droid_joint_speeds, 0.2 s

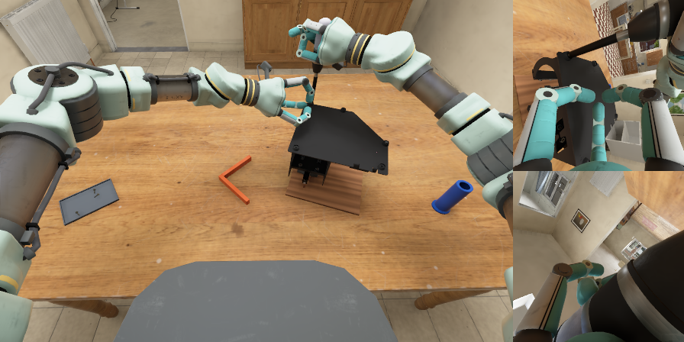R joints 73 36 -61 75 -57 30 17, 725 -91 379, 57 82 -1, -81 56 -14, 2, tips 0 0 136, -5 -3 83, 13 -16 80. L joints 91 15 -108 71 -12 27 -85, 621 -142 246, 17 -93 -34, 21 -30 93, 13, tips 0 15 132, 12 -7 132, -12 -7 133. Torso joints 347. Base. Camera 104 -2 616, 63 -1 -77, -1 -100 0

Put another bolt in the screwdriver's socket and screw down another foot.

[0.01, -0.01, 0.00, -0.01, 0.00, 0.00, 0.00, 0.98, 0.000, 0.000, 0.000, 0.003, 0.000, 0.005, 0.005, -0.003, 0.000, 0.00, 0.00, 0.00, 0.01, 0.00, -0.01, 0.00, 0.91, 0.000, 0.000, 0.000, 0.000, 0.000, 0.000, 0.000, 0.000, 0.000, 0.000, 0.000, 0.000, 0.00]
